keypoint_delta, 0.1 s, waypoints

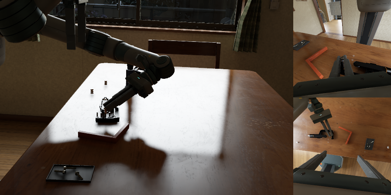R -210 182 1076, 0 100 0, -5 0 -100, 128. L -122 433 1184, -78 53 -35, -44 -5 90, 13. Base. Camera 490, 1 31 95, 100 -4 0

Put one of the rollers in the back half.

R500500501501500499501500499 L499500499506502488495500511 B500500500
